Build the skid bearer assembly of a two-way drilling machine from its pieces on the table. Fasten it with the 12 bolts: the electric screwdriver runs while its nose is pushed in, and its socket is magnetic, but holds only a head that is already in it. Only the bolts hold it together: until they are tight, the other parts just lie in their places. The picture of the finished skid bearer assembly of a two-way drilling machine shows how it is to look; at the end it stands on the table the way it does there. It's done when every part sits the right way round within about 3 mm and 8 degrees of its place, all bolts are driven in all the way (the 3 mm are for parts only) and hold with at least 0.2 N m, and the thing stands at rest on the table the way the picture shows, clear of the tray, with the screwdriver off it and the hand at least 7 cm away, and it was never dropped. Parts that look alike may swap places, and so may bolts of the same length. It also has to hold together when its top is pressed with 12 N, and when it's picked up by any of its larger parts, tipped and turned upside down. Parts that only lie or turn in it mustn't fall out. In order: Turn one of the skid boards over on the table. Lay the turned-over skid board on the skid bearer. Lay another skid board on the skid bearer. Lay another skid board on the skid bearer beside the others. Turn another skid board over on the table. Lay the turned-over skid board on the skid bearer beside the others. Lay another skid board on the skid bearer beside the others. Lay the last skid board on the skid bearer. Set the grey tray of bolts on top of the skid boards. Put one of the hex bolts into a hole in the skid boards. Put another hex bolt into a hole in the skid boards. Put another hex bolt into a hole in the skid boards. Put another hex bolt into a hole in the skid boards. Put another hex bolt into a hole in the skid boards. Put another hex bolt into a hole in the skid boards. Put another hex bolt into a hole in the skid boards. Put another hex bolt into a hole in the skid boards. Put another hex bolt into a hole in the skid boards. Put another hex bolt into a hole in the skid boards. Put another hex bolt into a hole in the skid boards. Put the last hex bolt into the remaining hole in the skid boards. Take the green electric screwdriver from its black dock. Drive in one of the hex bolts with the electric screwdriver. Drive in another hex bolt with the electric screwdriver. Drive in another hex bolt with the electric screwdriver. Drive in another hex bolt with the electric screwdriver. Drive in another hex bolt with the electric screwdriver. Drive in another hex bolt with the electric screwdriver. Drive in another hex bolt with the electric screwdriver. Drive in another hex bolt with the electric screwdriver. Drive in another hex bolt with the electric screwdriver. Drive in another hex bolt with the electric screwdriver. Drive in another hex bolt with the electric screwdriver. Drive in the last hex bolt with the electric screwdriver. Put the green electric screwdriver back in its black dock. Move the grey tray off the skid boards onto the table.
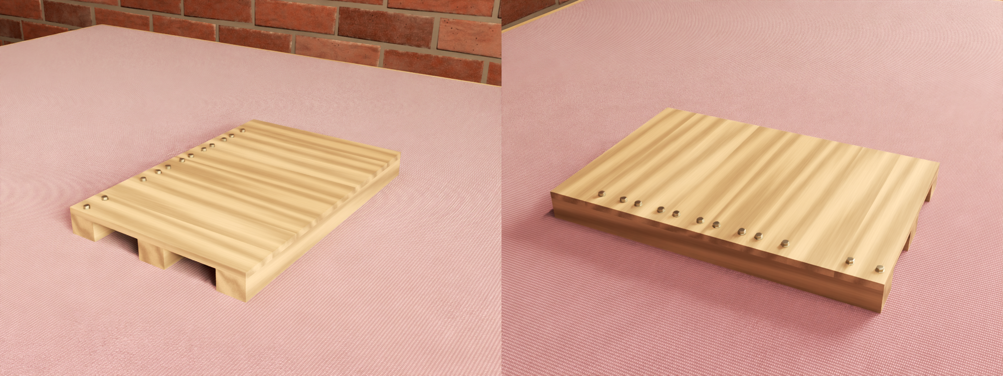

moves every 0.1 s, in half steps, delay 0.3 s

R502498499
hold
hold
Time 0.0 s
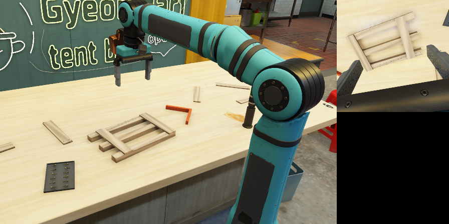C528 R477607502500600500421500439110

R501498498
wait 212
R501496498
R501490498
R498484499
R489476503
R472476510500500500460
R444484519498498499500
R420498531497498497500
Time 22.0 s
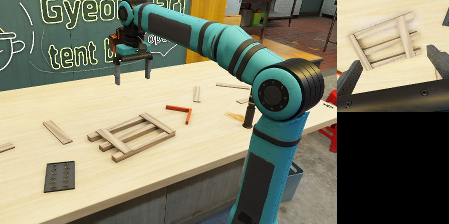C528 R476605502500600500420500439108

R401524538
R393544544497498497500
R391554543496496499500
R393556546496496499500
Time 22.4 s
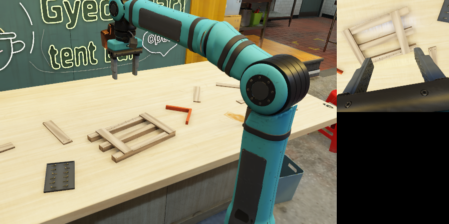C528 R465605506501600499421500439070

R392556547496496499500
R392558549497498497500
R395564546497498497500
R396568542
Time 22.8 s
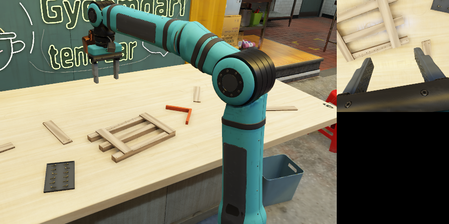C528 R447614514502600497422500437070

R396570540498498499500
R396570540498498499500
R400576541496496499500
R402580542
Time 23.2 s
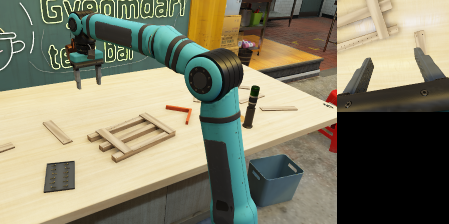C528 R429625521504600495423500436070

R407582541496498499500
R407584541497498497500
R409584540
R410586538499498498500
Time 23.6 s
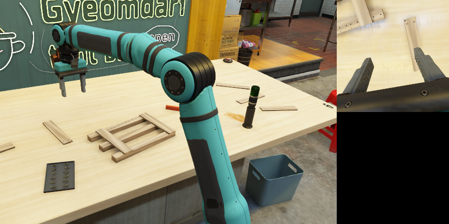C528 R410640529506600493424500435070

R408588536498498499500
R411590534498496499500
R419590535
R434584533498498499500
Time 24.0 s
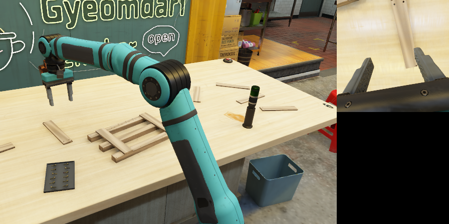C528 R397652535508599492425500434070

R453572524
R471556514
R486536506
R495518503
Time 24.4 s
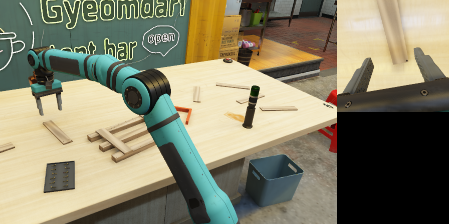C528 R384667540509599491426500433070

hold
hold
hold
hold
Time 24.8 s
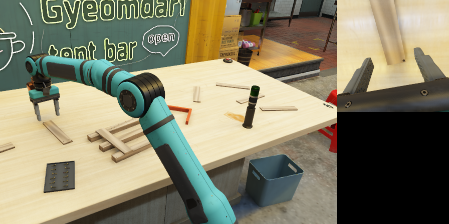C528 R382672541508599491426500433070

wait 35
R502498501500500500497
R497502503
R494508507
R489518509500500500497
R488524511
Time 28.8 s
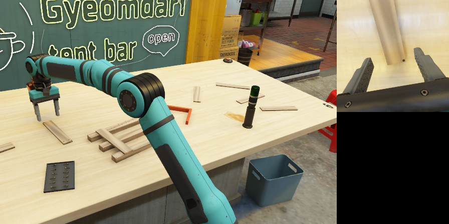C528 R382673541508599491426500433067

R488528511500500500497
R491526510
R494520505500500500497
R498512501
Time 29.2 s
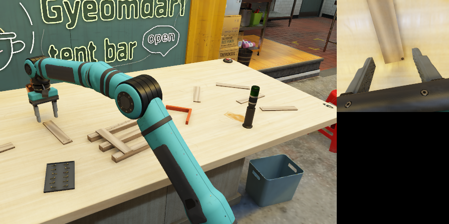C528 R379677543509599491426500433061

R501506498500500500497
hold
R502500499500500500497
hold
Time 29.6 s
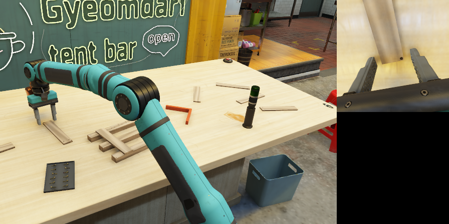C528 R379680543509599491426500433055

R502498501500500500497
hold
R502496501499500502497
R502496499
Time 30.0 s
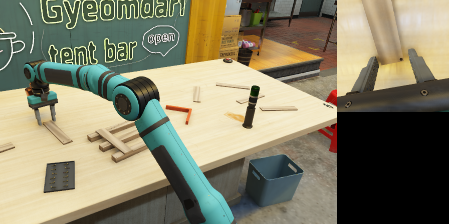C528 R379680543509599491426500433049

R502496499500500500497
hold
R502498499500500500497
hold
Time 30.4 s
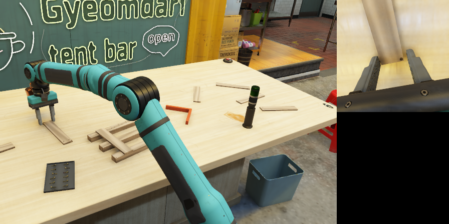C528 R379680543508599490426500433043

R502496499500500500497
R502496501
R502496501500500500497
hold
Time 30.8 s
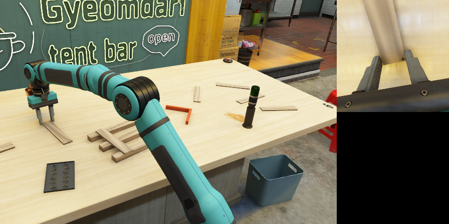C528 R379680543509599490426500433038

hold
hold
hold
hold
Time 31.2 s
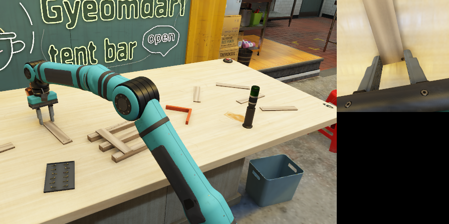C528 R379680543509599490426500433038

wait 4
R502490499
R502480499
R502458499501500502500
R504430499505502506500
R508400500512508510500
R513378500520512516500
R519366499531518522500
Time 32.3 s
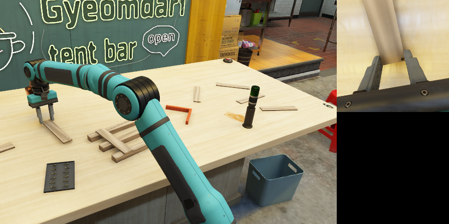C528 R379677543508599491426500433038

R525360501540524528500
R527362502549530531500
R529368500557534533500
R528380498565536534500
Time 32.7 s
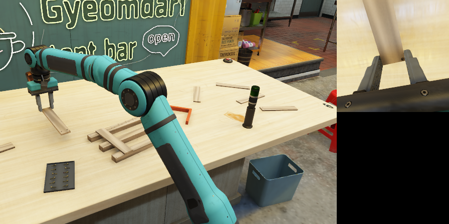C528 R381655544497600505420501440038

R530388496571538534500
R532402497576540531500
R532418497578540527500
R530440496579538521500
